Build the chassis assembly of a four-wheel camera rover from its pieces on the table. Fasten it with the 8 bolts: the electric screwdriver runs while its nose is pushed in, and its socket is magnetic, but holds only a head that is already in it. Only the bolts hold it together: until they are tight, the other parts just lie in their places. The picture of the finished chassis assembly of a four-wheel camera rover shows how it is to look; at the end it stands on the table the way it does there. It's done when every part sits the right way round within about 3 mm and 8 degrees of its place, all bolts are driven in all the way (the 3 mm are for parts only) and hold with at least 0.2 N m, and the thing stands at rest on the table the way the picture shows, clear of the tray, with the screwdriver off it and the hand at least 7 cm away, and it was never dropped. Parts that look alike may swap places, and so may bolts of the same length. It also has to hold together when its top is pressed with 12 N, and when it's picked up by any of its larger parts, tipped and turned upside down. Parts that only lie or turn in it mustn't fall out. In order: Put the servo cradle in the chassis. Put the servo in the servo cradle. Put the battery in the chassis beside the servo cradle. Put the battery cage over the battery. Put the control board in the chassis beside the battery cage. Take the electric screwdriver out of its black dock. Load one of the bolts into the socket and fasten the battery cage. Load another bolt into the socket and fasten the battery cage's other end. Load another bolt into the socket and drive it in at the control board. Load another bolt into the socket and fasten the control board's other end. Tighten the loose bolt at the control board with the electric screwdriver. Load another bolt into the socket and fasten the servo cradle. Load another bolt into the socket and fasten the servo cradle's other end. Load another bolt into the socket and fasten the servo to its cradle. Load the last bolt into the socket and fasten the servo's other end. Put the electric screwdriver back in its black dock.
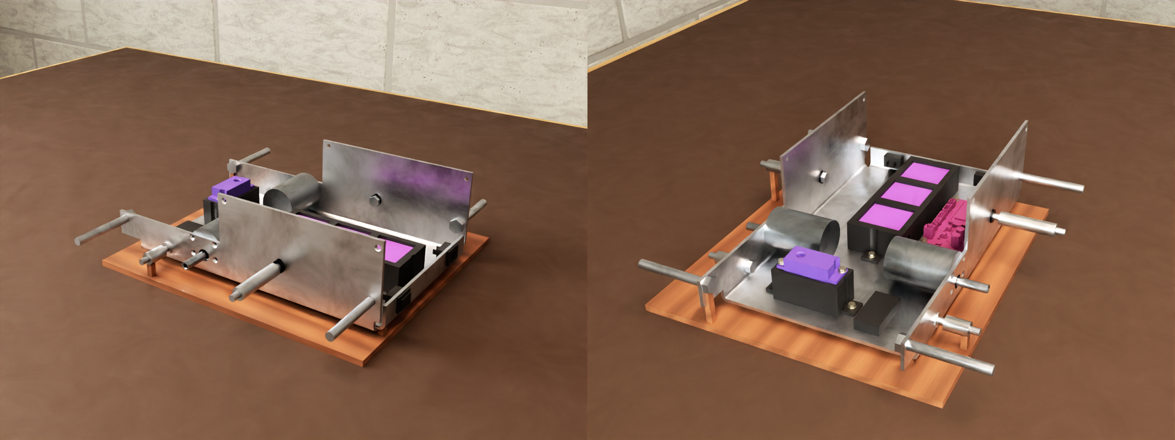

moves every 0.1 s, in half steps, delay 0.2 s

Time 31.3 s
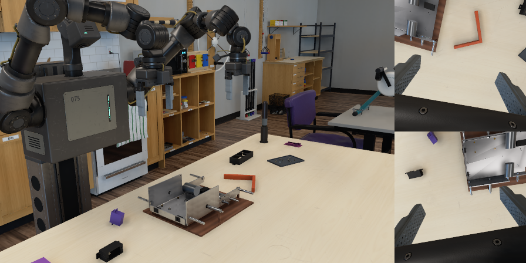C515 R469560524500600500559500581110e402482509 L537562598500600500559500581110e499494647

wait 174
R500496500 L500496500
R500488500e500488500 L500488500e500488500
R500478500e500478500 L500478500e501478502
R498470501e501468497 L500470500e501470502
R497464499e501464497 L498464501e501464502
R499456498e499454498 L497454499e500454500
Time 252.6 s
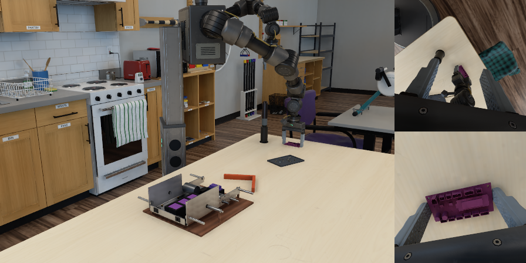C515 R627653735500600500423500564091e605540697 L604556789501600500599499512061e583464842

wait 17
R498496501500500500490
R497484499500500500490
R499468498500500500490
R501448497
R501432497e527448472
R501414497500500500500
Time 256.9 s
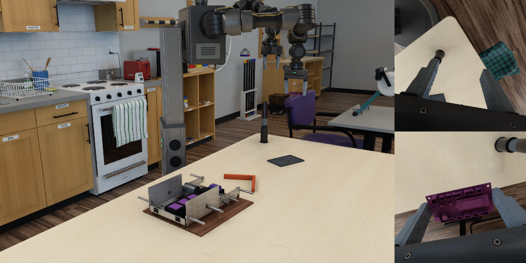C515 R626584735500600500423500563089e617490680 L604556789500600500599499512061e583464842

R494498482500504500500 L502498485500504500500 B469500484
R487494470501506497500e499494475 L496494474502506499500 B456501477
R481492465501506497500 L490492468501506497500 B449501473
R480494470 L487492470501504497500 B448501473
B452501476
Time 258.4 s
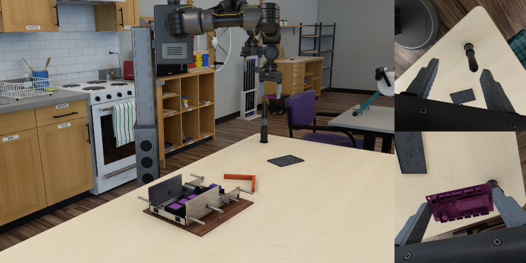C515 R590584715500600500431500572089e575489661 L574556771501600500600499500061e560464826

hold
hold
hold
hold
hold
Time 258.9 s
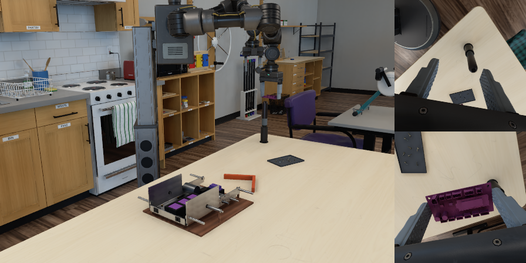C515 R590584715500600500431500572089e575489662 L575556772500600500600500500061e560464826

hold
R498502492500498500500
R489504478500494500500
R479510461500490500500
R474518445500486500500
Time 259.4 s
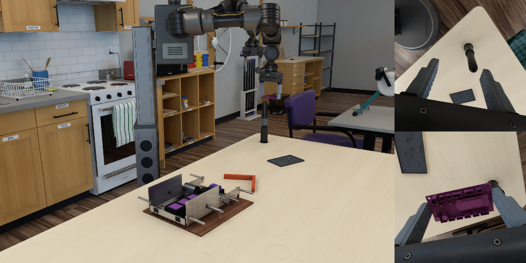C515 R590584714500600500430500572089e575489661 L575556772500600500600500500061e560464826

R468522431500482500500
R464524421500480500500
R462524413500478500500
R460526410501476502500e468506419
R458526411499476503500
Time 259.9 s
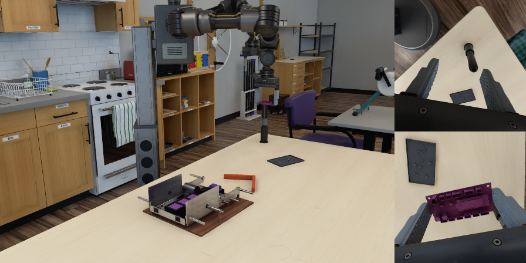C515 R583589699501600500421500562089e571492646 L575556771501600500600499500061e560464826

R459526412500478500500
R458528411500478500500
R460524410500476500500
R457524409500476500500
R457524412500476500500
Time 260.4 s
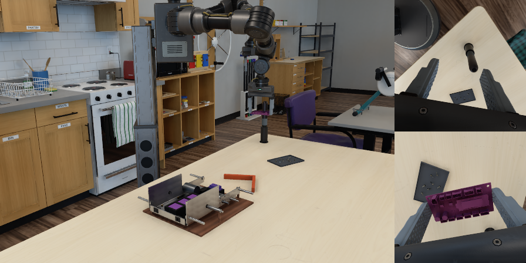C515 R571597673500600501409500541089e560495624 L575556771501600500600499500061e561464826

R454522416499476498500
R451522418500476500500
R448520417500476500500e416518429
R447518415500476500500
R446518413498476501500
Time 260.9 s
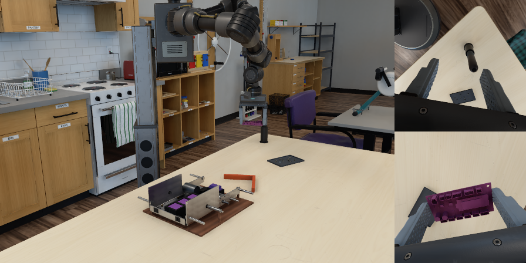C515 R559603650500600501402500520089e542498604 L575556771501600500600499500061e561464826

R449516414500476500500
R449520414500476500500
R446518413500476500500
R446516413499476498500
R445514416499474498500
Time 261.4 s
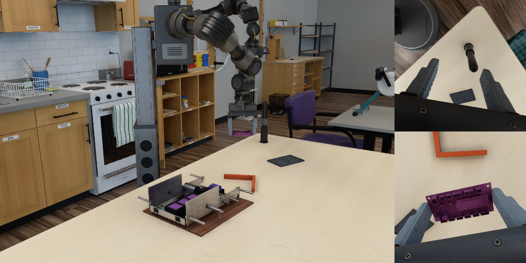C515 R545608627500600500400500497089e517501589 L575556771501600500600499500061e560465826

R444512417500474500500
R443512416500476500500
R440512415498476501500
R439510418498476501500
R438510420500476500500
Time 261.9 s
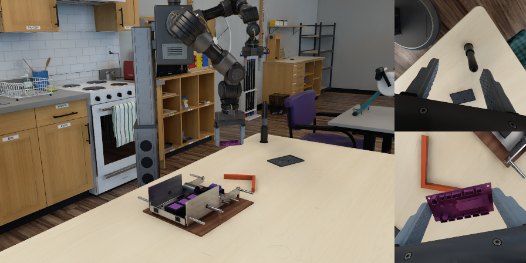C515 R529612604500600500403500475089e492499582 L575556771501600500600499500061e560465826

R438510420499476498500
R437510421499474498500
R437510421500474500500
R435510422498476501500
R434508425498476501500
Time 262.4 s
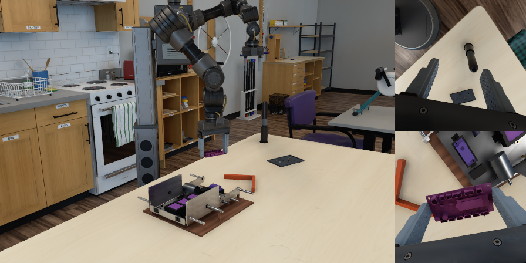C515 R512615582500600500412500453089e475496582 L575556771501600500600499500061e560465826

R434508425500476500500e493482500
R435506422500476500500
R439508425499476498500e518490499
R445512435497480499500
R451518450498484501500e536506497
